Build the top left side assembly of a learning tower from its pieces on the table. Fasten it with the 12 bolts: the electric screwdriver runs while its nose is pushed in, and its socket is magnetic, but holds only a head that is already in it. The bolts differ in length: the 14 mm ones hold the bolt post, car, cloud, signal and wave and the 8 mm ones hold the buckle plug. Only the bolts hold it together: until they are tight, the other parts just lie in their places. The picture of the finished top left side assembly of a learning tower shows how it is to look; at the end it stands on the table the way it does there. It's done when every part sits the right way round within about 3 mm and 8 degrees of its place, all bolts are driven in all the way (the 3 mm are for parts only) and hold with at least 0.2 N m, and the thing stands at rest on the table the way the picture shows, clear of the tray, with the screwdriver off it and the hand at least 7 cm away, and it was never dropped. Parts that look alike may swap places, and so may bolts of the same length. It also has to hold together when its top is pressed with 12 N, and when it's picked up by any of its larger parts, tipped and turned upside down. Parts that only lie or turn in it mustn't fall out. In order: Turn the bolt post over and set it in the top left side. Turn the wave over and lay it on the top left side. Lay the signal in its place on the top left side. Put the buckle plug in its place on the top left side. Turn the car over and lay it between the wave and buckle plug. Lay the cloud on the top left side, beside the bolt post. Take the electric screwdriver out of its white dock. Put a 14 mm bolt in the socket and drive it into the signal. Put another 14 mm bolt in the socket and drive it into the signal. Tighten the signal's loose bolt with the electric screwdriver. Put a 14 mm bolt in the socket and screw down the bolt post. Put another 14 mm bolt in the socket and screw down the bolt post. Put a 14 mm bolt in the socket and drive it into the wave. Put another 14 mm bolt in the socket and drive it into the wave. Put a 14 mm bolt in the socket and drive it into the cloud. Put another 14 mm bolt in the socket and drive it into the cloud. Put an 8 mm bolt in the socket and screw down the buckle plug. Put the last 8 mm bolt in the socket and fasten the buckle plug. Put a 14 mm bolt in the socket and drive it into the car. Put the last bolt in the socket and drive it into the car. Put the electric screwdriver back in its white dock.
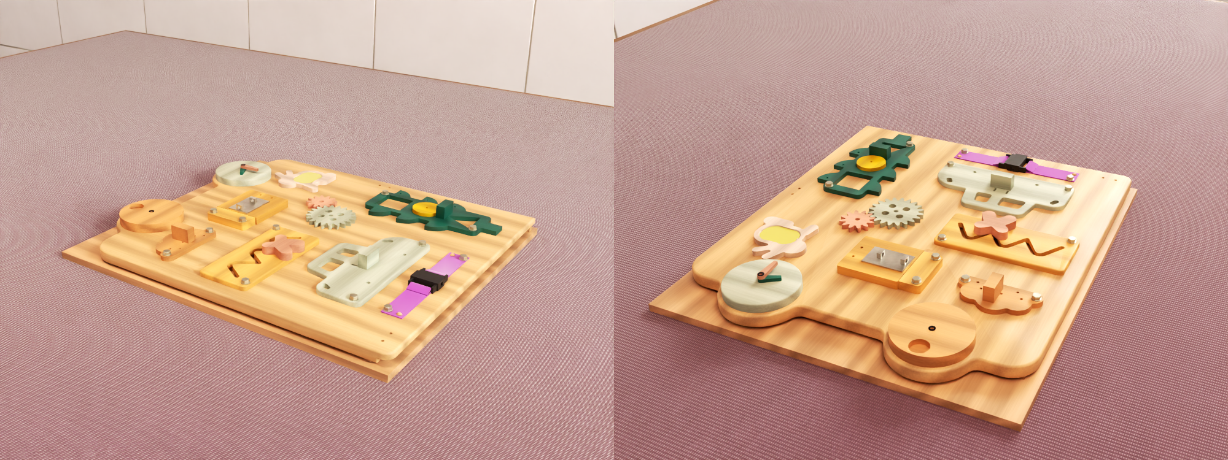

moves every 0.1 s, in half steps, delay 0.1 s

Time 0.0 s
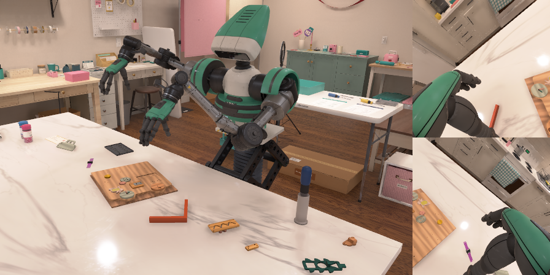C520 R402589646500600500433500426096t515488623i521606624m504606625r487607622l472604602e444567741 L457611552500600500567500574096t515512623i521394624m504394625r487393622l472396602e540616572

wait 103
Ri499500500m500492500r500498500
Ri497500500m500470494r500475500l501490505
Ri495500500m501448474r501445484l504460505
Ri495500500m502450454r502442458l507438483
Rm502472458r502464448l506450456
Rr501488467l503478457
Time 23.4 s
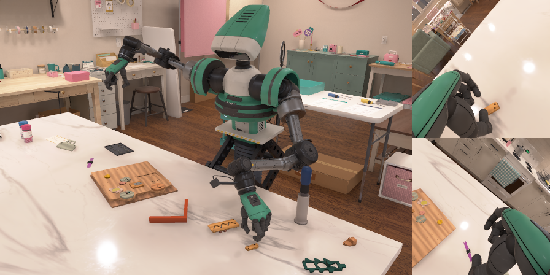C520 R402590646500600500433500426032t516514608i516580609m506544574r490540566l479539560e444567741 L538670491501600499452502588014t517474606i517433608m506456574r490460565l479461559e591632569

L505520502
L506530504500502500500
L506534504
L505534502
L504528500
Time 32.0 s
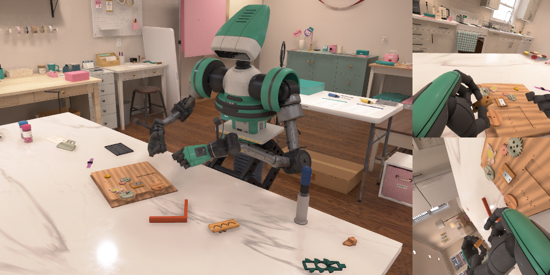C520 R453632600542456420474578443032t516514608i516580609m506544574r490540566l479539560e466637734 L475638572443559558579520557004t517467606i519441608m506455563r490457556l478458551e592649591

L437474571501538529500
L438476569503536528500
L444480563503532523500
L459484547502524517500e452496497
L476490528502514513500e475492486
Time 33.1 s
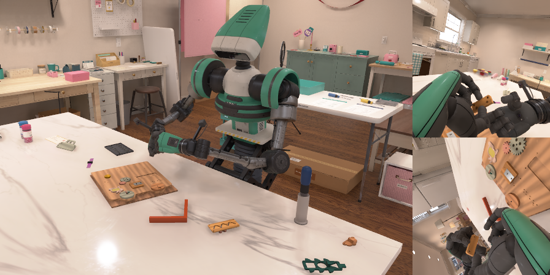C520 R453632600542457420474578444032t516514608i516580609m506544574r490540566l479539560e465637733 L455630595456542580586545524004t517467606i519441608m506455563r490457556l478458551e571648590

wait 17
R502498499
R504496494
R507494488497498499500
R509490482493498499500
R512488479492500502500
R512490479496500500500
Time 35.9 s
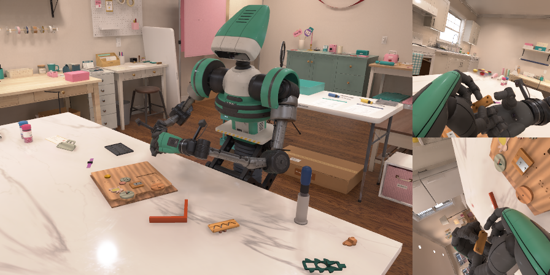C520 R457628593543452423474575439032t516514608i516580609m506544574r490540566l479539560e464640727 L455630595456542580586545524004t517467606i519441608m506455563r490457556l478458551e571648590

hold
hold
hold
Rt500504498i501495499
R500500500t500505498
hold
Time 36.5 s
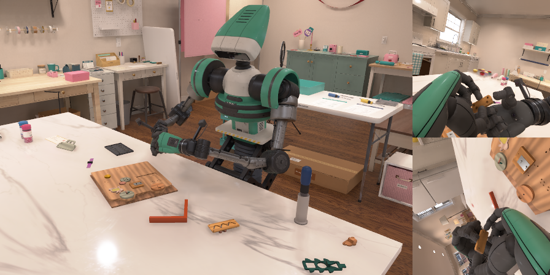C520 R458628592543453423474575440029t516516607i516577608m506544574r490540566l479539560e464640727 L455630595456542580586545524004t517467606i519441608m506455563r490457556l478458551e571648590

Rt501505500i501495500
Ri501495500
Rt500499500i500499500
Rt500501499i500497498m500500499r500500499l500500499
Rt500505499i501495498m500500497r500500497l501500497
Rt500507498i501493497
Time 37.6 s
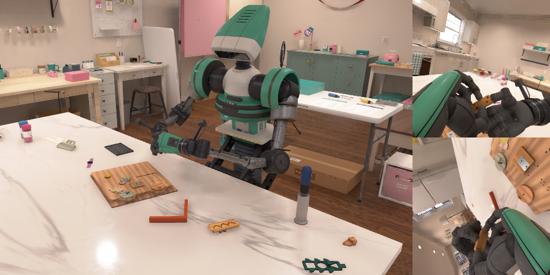C520 R458628592543453423475575439023t517521606i517573607m506544569r490540561l479540555e464640727 L455630595456542580586545524004t517467607i519441608m506455563r490457556l478458551e571648590

Rm500500497l500501498
Rm500500497r500501498l500501498
Rm500500497
Rm500501498r500501499l500501499 Lt500495498i501507496
Rr500501499l500501499 Lt500498499i500503499
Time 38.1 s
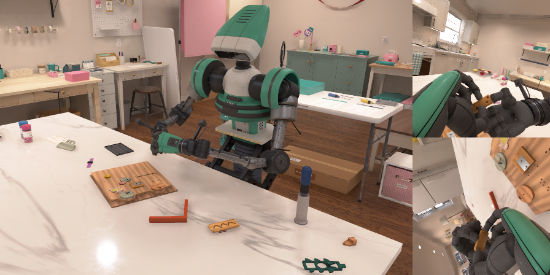C520 R458628592543453423474575439023t517521606i517573607m506544564r490541557l478541552e464640727 L455630595456542580586545524004t517467607i519441608m506455563r490457556l478458551e571648590

Rm500501499 Lt500501500i500499500
Rr499501499
Rt500507498r499501499 Lt500503500i500498500
Rr500502499 Lt500503501i500498500
Lt500505500i500494500m500500501r500500501l500500501
Rr500501500 Li499494500m500501505r500502503l500500503
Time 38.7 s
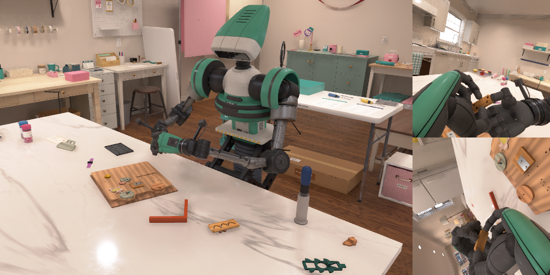C520 R458628592543453423474575440023t517521606i517573607m506545563r490542556l478542551e464640727 L455630595456542580586545524008t517470607i518438608m506455563r490457556l478458551e571648590

Lm500502507l500501503
Lm500501507r500502506l501502505
L501498497m500500506r500501505l500501503
L509490482r500501504l500500503
L518480464r500500502l500500502
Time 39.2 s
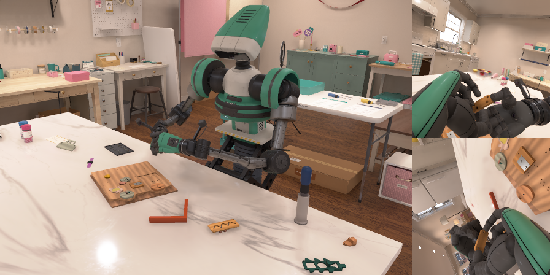C520 R458628592543453423474575440023t517521606i517573607m506545563r490543556l478542551e464640727 L455630595456542580586545524014t517474607i517432608m506457572r490460563l478460556e571648590

L525476456m500500501r500500502l501501503
L523476457r500500502
L515484472
L505492488
hold
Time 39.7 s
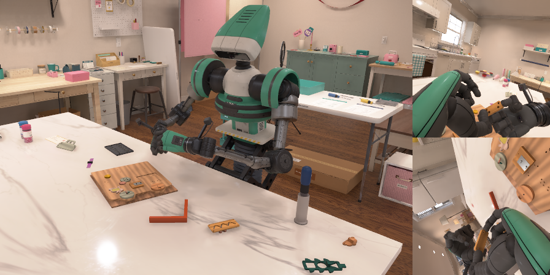C520 R458628592543453423474575440023t517521606i517573607m506545563r490543556l478542551e464640727 L461625585456542579586545524014t517474607i517432608m506457574r490460566l479461560e573646586

hold
hold
hold
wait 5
R500500500499498503500 L502500499
R497502499497496508500 L509498491496498496500
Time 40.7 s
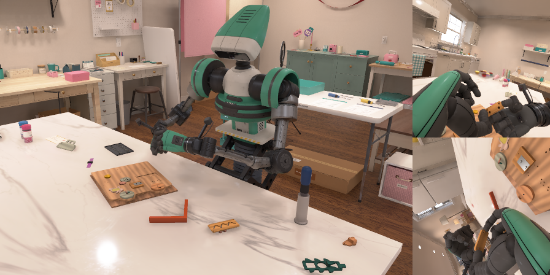C520 R458628592543453423474575439023t517521606i517573607m506545563r490543556l478542551e464640727 L461625585456542580586545524014t517474607i517432608m506457574r490460566l479461560e573646585

R492508497496490515500 L520494477491494491500
R487516497494484528500 L536488460486488485500
R483520497493478539500 L548484445480484478500
R480522496489474546500t500507498 L557482436477482476500
R479522495488470548500 L560480432476482474500
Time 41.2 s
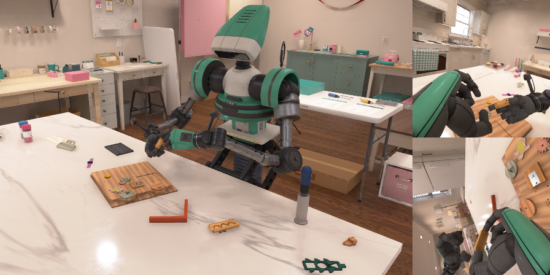C520 R455632592564462433466564431023t517521606i517573607m506545562r490543556l478542551e465643722 L469623575456557569589536527014t517474607i517432608m506457574r490460566l479461560e580642579

R479522495488470548500 L560478432475482472500
R479522495488472548500 L560480432475482472500
R481522494489472550500 L560480432476480474500
R484520495489472550500 L558480433476480474500
R484522495489472550500 L558480433475482472500
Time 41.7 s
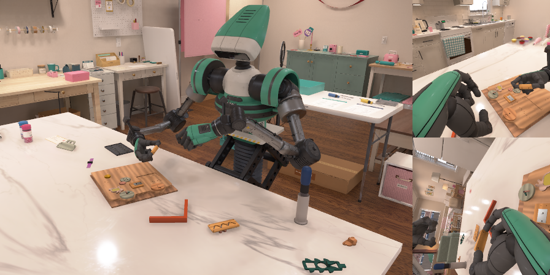C520 R451639591590490458464538415023t516521606i517573607m506545562r490543556l478542551e459643708 L486619556462581546590521538014t517474607i517432608m506457574r490460566l479461560e593631568

R484522495489472550500 L557482431477482471500
R486520494488472548500 L557482431477480471500
R486520494488472548500 L556482432475480472500
R486520494489472550500 L556482432475482472500
R487520495489472550500 L556482432475482472500
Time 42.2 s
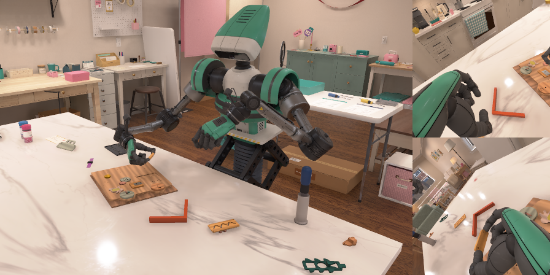C520 R447647590594530481477513404023t516521606i517573607m506545562r490543556l478542551e451639696 L503614536480596521586507551014t517474607i517432608m506457574r490460566l479461560e601617561

R487520495491472549500 L553482436476482474500
R488520495491472549500 L548486443480484477500
R489520496488472548500 L535490458485488483500
R491522495488472548500 L521494474490492489500
R492522497488470548500 L508496489495496494500
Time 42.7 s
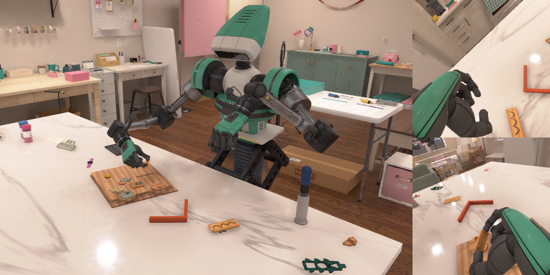C520 R443655590574568499501497400023t516521606i517572607m506545562r490543556l478542551e446633688 L516611521498600502578500562014t517474607i517432608m506457574r490460566l479461560e604608557

R492522497488470548500 L503498496
R492522497488472548500 L500500500
R492522497489472550500
R493524499489472550500
R493526499487472546500
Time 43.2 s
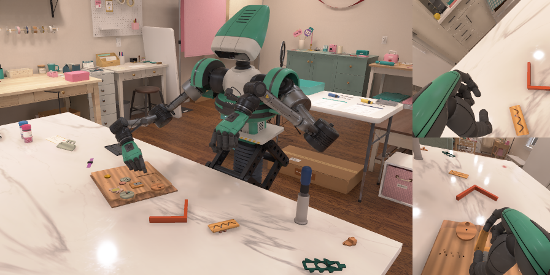C520 R439663589531595505534494406023t516521606i517572607m506545562r490543556l478542551e444629686 L517611520500600500578500563014t517474607i517432608m506457574r490460566l479461560e604608557

R494528501488474544500
R496530502492478538500e496498515
R497532499493486526500
R497532499496492515500
R498528501
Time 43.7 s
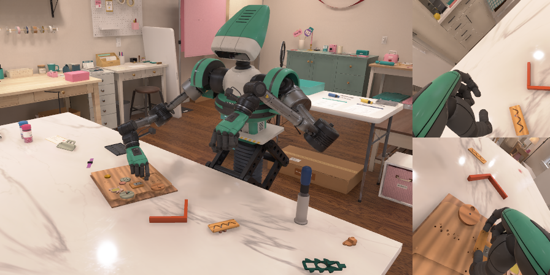C520 R437672589501600500551499414023t516521607i517572607m506545562r490543556l478542551e444630688 L517611520500600500578500563014t517474607i517432608m506457574r490460566l479461560e604608557

R500518500
R500508500
R500502500498500501500
hold
hold
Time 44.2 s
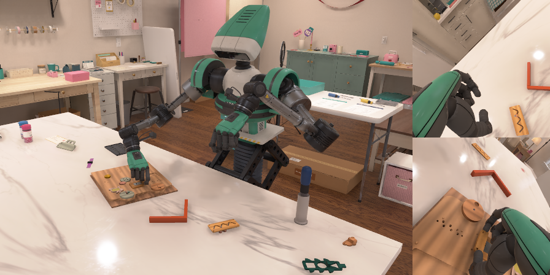C520 R437674589500600499551499414023t516521607i517572607m506545562r490543556l478542551e444631688 L517611520500600500578500563014t517474607i517432608m506457574r490460566l479461560e604608557

hold
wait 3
Ri501493499
hold
hold
Ri501493498
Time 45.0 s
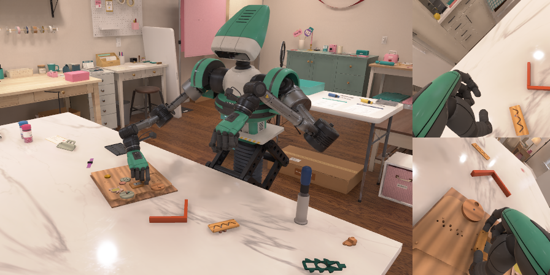C520 R437674589500600499551499414023t516521607i517572608m506545562r490543556l478542551e444631688 L517611520500600500578500563014t517474607i517432608m506457574r490460566l479461560e604608557

hold
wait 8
R503500501507500496500
R504502503517500494500
R504504503521500492500
R504504503521500492500
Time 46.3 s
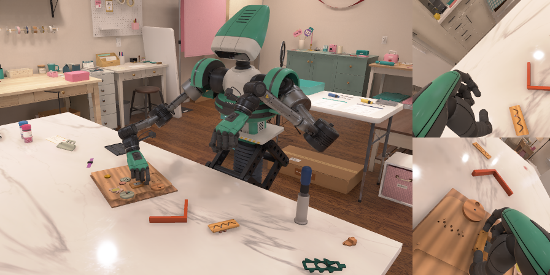C520 R437675589503600505551503414023t516521607i517572608m506545562r490543556l478542551e444630686 L517611520500600500578500563014t517474607i517432608m506457574r490460566l479461560e604608557

R503502501513500496500
R503500501505500497500
hold
R500498500
hold
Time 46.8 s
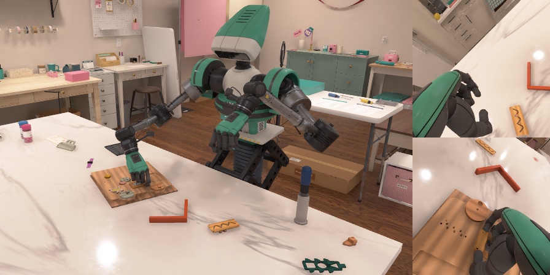C520 R438675590507599515551509415023t516521607i517572608m506545562r490543556l478542551e444628681 L517611520500600500578500563014t517474607i517432608m506457574r490460566l479461560e604608557

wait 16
R500500500
R499502498502502499500
R499502498
hold
hold
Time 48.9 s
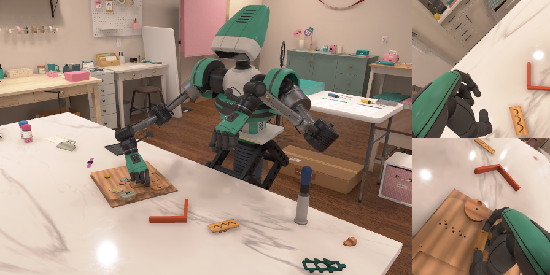C520 R438676590507598516550510414023t516521607i517572608m506545562r490543556l478542551e444628681 L517611520500600500578500563014t517474607i517432608m506457574r490460566l479461560e604608557

hold
Rt500504499i500496499
Rt499500500i500499500
Rt500499500i500501500
Rt500498500i500502500
Rt500497500i500502500
Ri500503500
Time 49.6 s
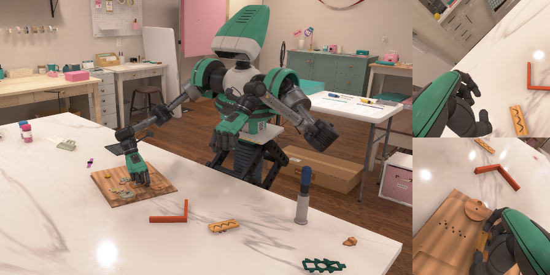C520 R438676590507598516550510414025t516519607i517574608m506545562r490543556l478542551e444628681 L517611520500600500578500563014t517474607i517432608m506457574r490460566l479461560e604608557

Rt500497500i500504500m500499505r500498503l500498504
Ri499503499m500498507r500497504l500499503
Rt500499500m500498507r500498507l501498505
Rm500500506l501500503
Rm500500505r500499503l500500503
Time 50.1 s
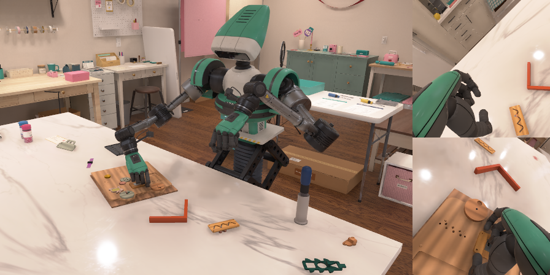C520 R438676590507598516550510414030t516516607i516578607m506543570r490540562l478540556e444628681 L517611520500600500578500563014t517474607i517432608m506457574r490460566l479461560e604608557

Rr500500502l500500502
Rr500500502
Rl501499502
Rr500500501
Rr500500501
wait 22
R498498501
R498496501
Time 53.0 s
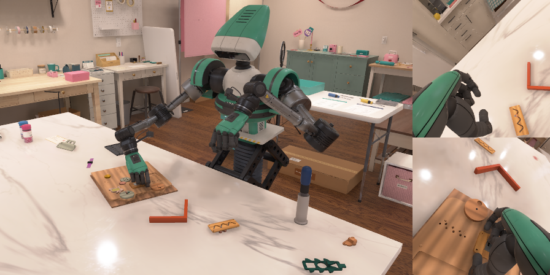C520 R438676590507598516550510414030t516516607i516578607m506543574r490540566l479539559e444628681 L517611520500600500578500563014t517474607i517432608m506457574r490460566l479461560e604608557

R500492500
R500482500
R500468500
R500460500
R500460500
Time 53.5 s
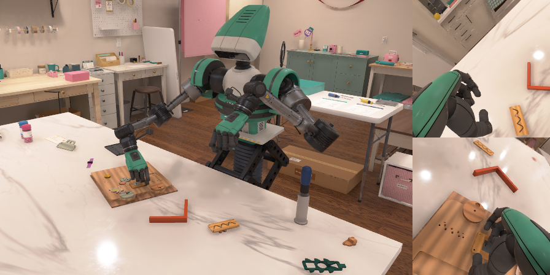C520 R437672590507598516550510414030t516516607i516578607m506543574r490540566l479539559e443627681 L517611520500600500578500563014t517474607i517432608m506457574r490460566l479461560e604608557

R501472502
R500486500
hold
R500500500
hold
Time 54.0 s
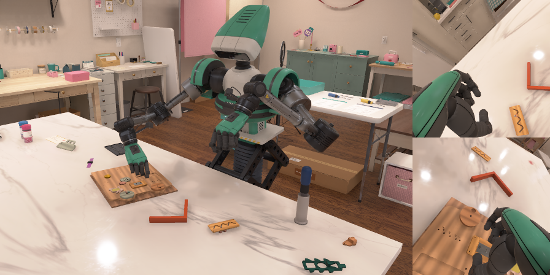C520 R437666590507598516551510414030t516516607i516578607m506543574r490540566l479539559e442626681 L517611520500600500578500563014t517474607i517432608m506457574r490460566l479461560e604608557

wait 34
Lt501504506i499494508
Lt501516516i497480516
Lt499529516i498469514
Lt499531509i500474506
Lt498521501
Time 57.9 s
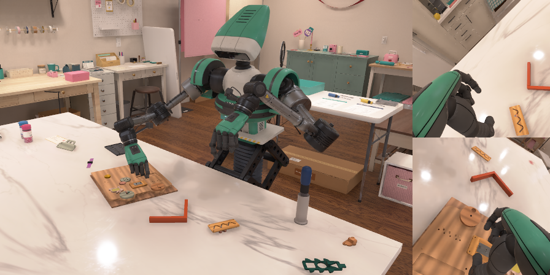C520 R437666590507598516551510414030t516516607i516578607m506543574r490540566l479539559e442626681 L517611520500600500578500563042t518490622i514411624m506457574r490460566l479461560e604608557

Lt498509499i500493499
Lt499504499
hold
Lt500501500
hold
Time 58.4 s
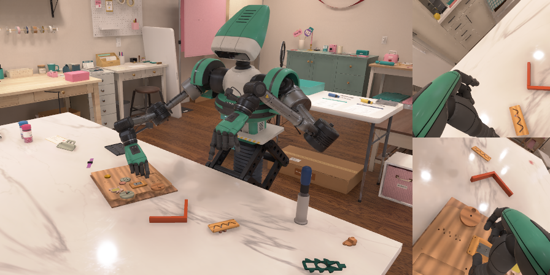C520 R437666590507598516551510414030t516516607i516578607m506543574r490540566l479539559e442626681 L517611520500600500578500563071t515512623i515396624m506457574r490460566l479461560e604608557

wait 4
L500502500500498500500t500499500i500499500
L500512500500492500500
L500526500500482500500t500497501i500501501
L499546498498468501500t500492502i500507502r500500499l500500499
L499562498498456501500t500483504i501517504m500500497r500500497l500500497
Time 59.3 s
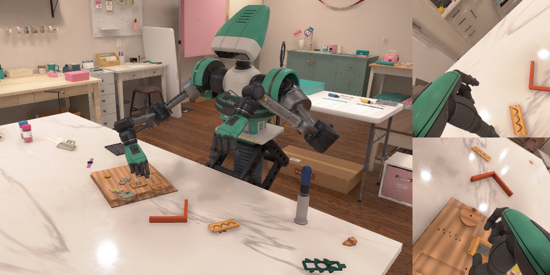C520 R437666590507598516551510414030t516516607i516578607m506543574r490540566l479539559e442626681 L516615520500600500571500570069t515510624i515396624m506457574r490460566l479461560e604608558

L498572496500448500500t500472503i501527503
L496576497500446500500t500475502i501522501m500500497r500500497l501500497
L496578497497444499500t501469498i501526497m500500497r500500497l501499498
L496578497497444499500i501516497l500500498
L496578497499444498500t500497499i500498499m500501500r499500500l500500501
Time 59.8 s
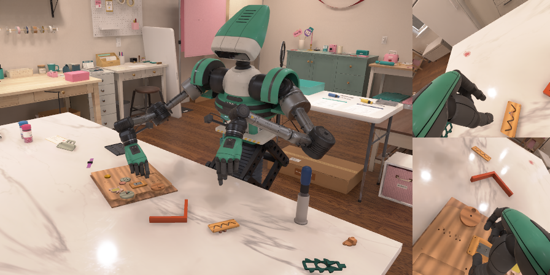C520 R437666590507598516551510414030t516516607i516578607m506543574r490540566l479539559e442626681 L516635519500600499529501596008t516471627i517440628m506457569r490460561l479460555e602616560

L496576497500444500500t499496499i499499499m500500504r500500503
L496576497498446501500t499503499i498492499m500500505r500500504
L496576497497446499500t500496498i499499498m500499504r500499503l500500502
L496572497499448498500t500503499i499494498r500500502
L496562497499454498500t500499500i500499500l500500502
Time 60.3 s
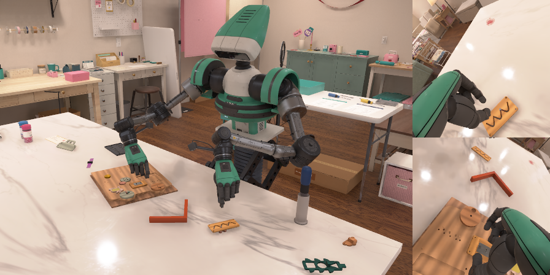C520 R437666590507598516551510414030t516516607i516578607m506543574r490540566l479539559e442626681 L515656518500600499478501598003t515466624i516441625m506457574r490460565l479461558e592626564

L499544498499468498500t500505500i500494500r500500501e470514508
L499526498500480500500t500510500i500490500
L500512500t500515500i499485500l500500501
Lt500517500i499483500
Lt500514500i500486500
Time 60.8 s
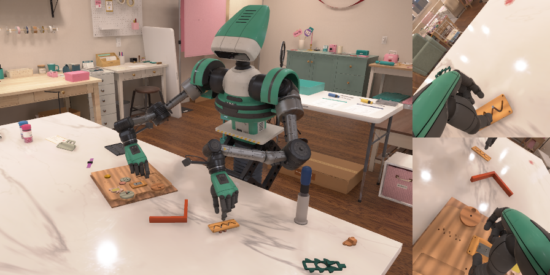C520 R437666590507598516551510414030t516516607i516578607m506543574r490540566l479539559e442626681 L514665517501600499457501590023t515479625i515427626m506456574r490460566l479461559e584630566

Li500492500
hold
hold
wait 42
L500506500
L502512499
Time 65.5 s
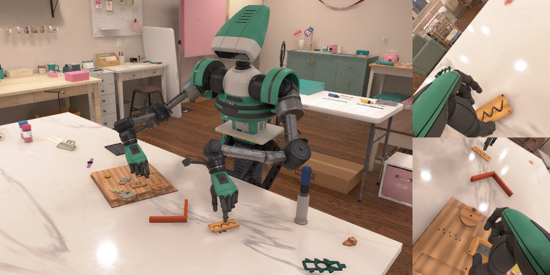C520 R437666590507598516551510414030t516516607i516578607m506543574r490540566l479539559e442626681 L514665517501600499458501591040t515491625i515416626m506456574r490460566l479461560e584630566

L502524499
L503532501497502499500
L501534502
L503532501
L501524502
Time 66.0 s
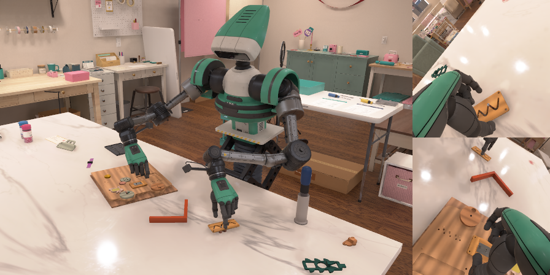C520 R437666590507598516551510414030t516516607i516578607m506543574r490540566l479539559e442626681 L515672517501600498458502591040t515491625i515416626m506456574r490460566l479461560e585632568

L500516500
L500512500
L502508499
hold
hold
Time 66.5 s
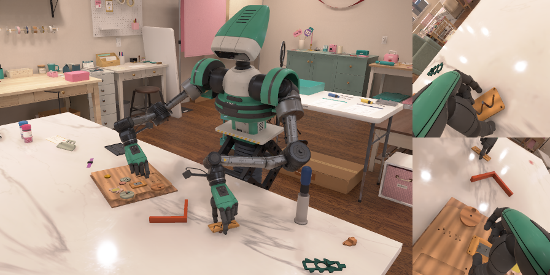C520 R437666590507598516551510414030t516516607i516578607m506543574r490540566l479539559e442626681 L515676517501600498458502591040t515491625i515416626m506456574r490460566l479461560e585633569

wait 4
L501498502t500497500i500501500
Lt500492500i500507500
Lt500488500i500511500
Lt500489500i500511500
Lt500500499i500502500
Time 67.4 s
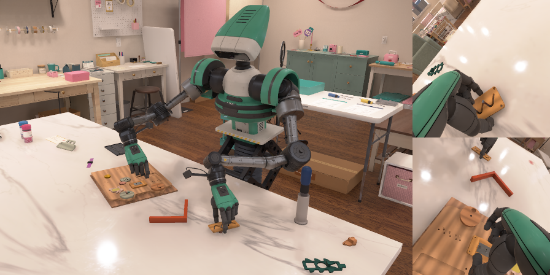C520 R437666590507598516551510414030t516516607i516578607m506543574r490540566l479539559e442626681 L515676517501600498458502591027t515482625i515424626m506456574r490460566l479461560e585633569

Lt500497499i501505499m500500498r500500498l500500498
Lt500495499i501507499m500500497r500500497
Lt501492499i501508499m500500497r500500497l501500497
Lm500500497r500500497
Lt501492499m500500497r500500497l501499498
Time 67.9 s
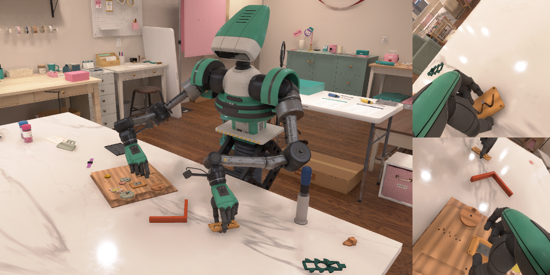C520 R437666590507598516551510414030t516516607i516578607m506543574r490540566l479539559e442626681 L515676517501600498458502591027t515483624i515426625m506456571r490460563l479461557e585633569

Lm500500497r500500497l500500498
Lm500500497r500500497l500500498
Lm500500497l500500498
Lm500500497r500499498l500499498
Lm500499498
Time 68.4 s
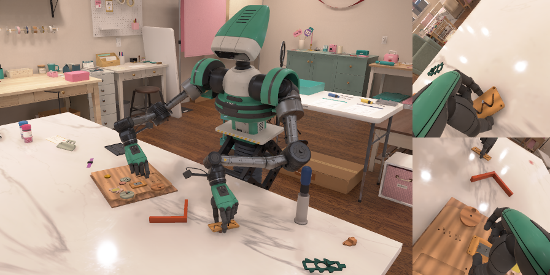C520 R437666590507598516551510414030t516516607i516578607m506543574r490540566l479539559e442626681 L515676517501600498458502591027t515482624i515425626m507456566r490460559l479460554e585633569

Ll500499499
Lr499499499
hold
Lr499499499
hold
hold
Lr500499500
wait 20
R503490501498500496500 L500498500
R505478502495502494500t500501500i500499500 L500496500
R510462506487504487500 L500488500
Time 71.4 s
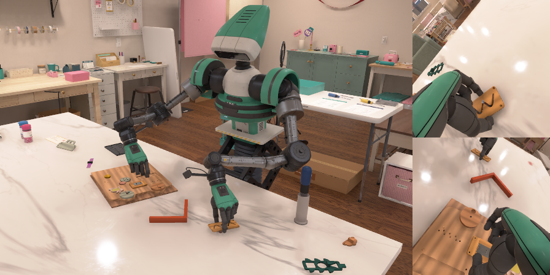C520 R438664590510599514550507414029t516516607i516578607m506543574r490540566l479539559e442626681 L515676517501600498458502591027t515482624i515425626m506455565r490457557l478459552e585633569

R519448511478508478500 L500478500
R527442514470510470500i500499500 L500464500
R532440515464512464500t500502499 L501450502
R535440516463514461500t500503499i500499500 L496444506502502504500e503484487
R537440515460514460500t501506499i501495499m500500498r500500498l500500499 L493448512505504511500
